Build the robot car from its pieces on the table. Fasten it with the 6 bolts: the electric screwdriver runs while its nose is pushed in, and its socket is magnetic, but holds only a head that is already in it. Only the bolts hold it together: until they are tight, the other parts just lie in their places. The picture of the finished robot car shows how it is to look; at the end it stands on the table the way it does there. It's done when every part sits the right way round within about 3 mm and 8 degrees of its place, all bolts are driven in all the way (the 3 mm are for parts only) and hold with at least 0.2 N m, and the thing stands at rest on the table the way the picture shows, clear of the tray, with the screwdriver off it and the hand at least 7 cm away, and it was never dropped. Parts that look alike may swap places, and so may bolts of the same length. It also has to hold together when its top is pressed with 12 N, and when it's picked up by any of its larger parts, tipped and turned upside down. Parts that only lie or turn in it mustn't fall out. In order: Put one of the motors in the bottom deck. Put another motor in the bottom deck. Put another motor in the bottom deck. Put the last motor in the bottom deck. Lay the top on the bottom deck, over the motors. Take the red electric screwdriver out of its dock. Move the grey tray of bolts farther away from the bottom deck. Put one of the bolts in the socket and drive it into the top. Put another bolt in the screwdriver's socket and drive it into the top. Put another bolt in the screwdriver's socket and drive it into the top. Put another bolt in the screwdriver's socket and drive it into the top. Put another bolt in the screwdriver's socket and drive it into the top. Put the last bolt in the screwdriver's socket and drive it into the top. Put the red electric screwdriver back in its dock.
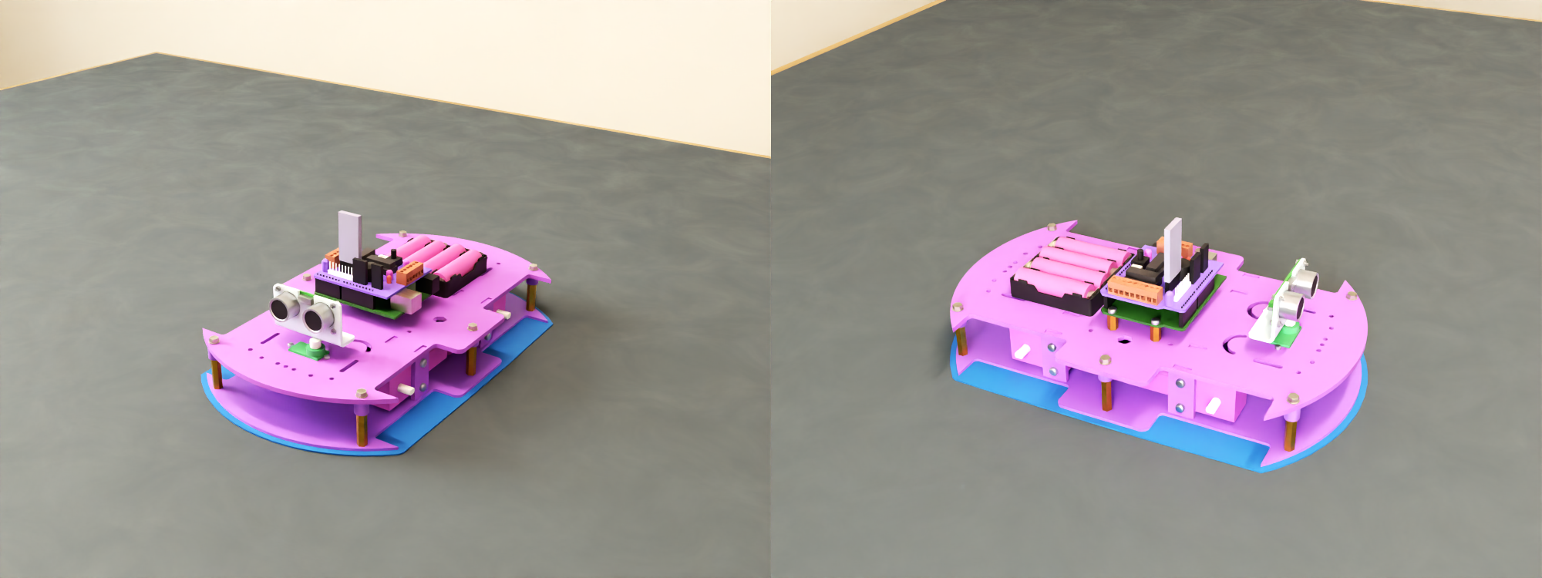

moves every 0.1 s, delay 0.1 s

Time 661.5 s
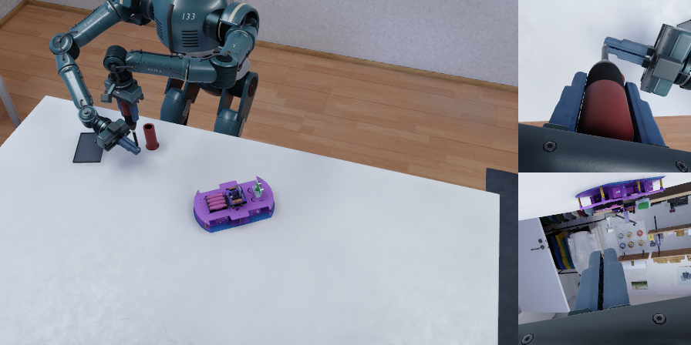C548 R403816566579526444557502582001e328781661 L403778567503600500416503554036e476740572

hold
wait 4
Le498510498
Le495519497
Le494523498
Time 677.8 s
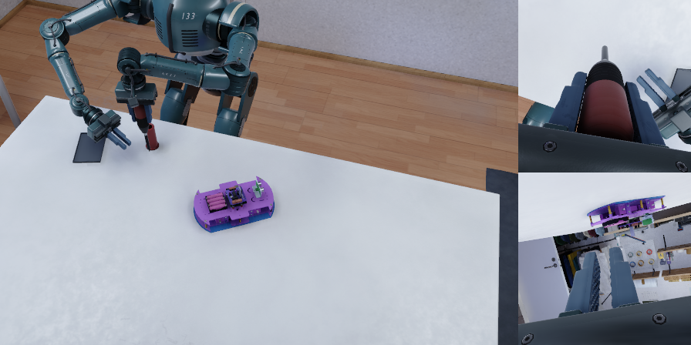C548 R392817574572544446561499579011e321766666 L416774559503600501401503510036e487743570

R467512523522508521500 L544498473500508500500
R469510523520507520500 L541498477500508499500
R472508520517506517500e526446485 L534499481500507499500e523500504
R476507517515505515500e519467491 L528499484500505500500
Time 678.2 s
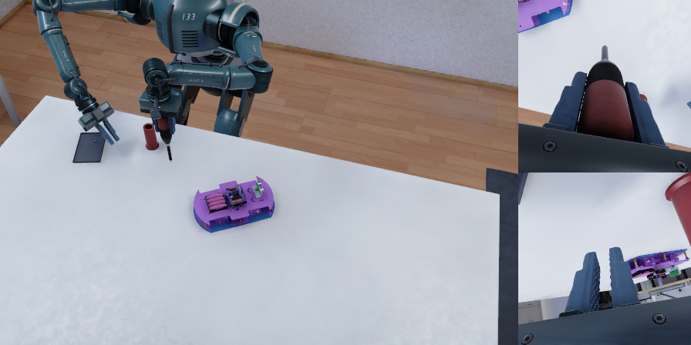C548 R379822584549576457570495571011e326736662 L435774548503600501402503522036e502743572

R477508519516505515500e511482497 L530499483500505500500
R473509522519506518500e508488497 L537498478500507500500
R469508524521508521500e509489495 L543498474499508500500
R468508524521508521500e511492491 L545499473499508499500
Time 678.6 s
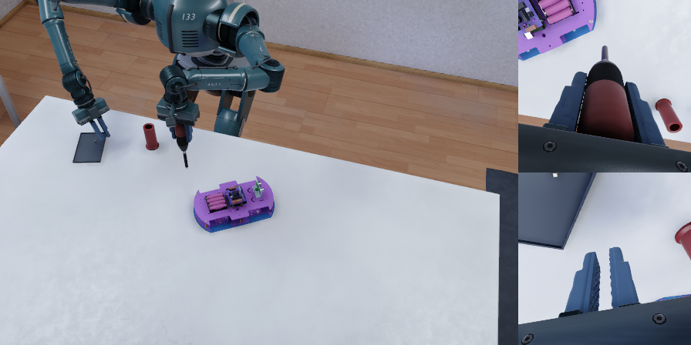C548 R368826592527593475577495564011e331726660 L448774539503600501405502531036e511744573

R470510523519507519500e510498489 L544499473500508499500
R477514518515506515500e507505488 L543498472500508500500
R486517512510504510500 L543500472500508500500
R494516505e501512492 L544506472499508499500
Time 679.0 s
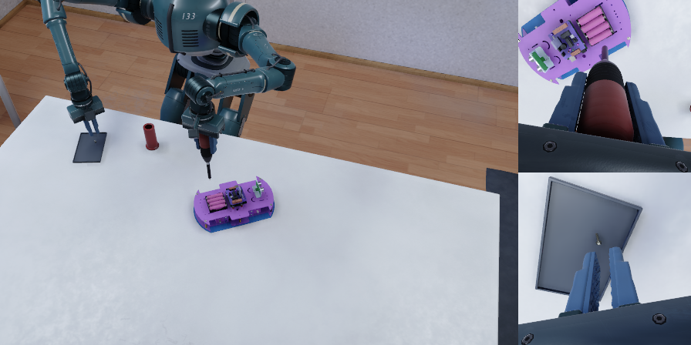C548 R356832601498600501584501554011e335726655 L469774526503600501410503543036e519745576

R498512502 L542514474499507499500
L536524478500506500500
L527530483500505500500
L518532489500504500500
